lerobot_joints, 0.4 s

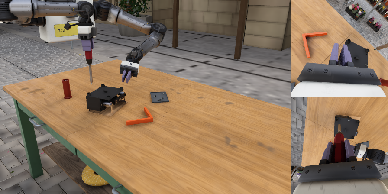R joints 101 27 -95 111 99 -86 35, 450 -60 1101, -1 0 -100, -75 66 1, 30. L joints 61 47 -90 110 18 -19 -118, 532 90 932, 56 -70 -43, -71 -68 18, 11. Torso joints 371. Base. Camera 1633 -539 1363, -76 52 -39, 57 82 -2
{"right_j1.pos": 100.7, "right_j2.pos": 27.4, "right_j3.pos": -95.2, "right_j4.pos": 111.0, "right_j5.pos": 98.9, "right_j6.pos": -86.2, "right_j7.pos": 34.6, "right_grip.pos": 32, "left_j1.pos": 60.8, "left_j2.pos": 47.2, "left_j3.pos": -90.0, "left_j4.pos": 110.2, "left_j5.pos": 18.4, "left_j6.pos": -18.9, "left_j7.pos": -118.4, "left_grip.pos": 11, "t1.pos": 370.7, "forward.pos": 0.0, "left.pos": 0.0, "turn_left.pos": 0.0}

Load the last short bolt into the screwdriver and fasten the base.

{"right_j1.pos": 98.6, "right_j2.pos": 28.3, "right_j3.pos": -97.9, "right_j4.pos": 114.5, "right_j5.pos": 95.9, "right_j6.pos": -83.7, "right_j7.pos": 33.7, "right_grip.pos": 0, "left_j1.pos": 80.6, "left_j2.pos": 54.7, "left_j3.pos": -110.8, "left_j4.pos": 112.5, "left_j5.pos": 56.5, "left_j6.pos": -24.2, "left_j7.pos": -117.5, "left_grip.pos": 11, "t1.pos": 369.5, "forward.pos": 0.0, "left.pos": -0.2, "turn_left.pos": 0.0}
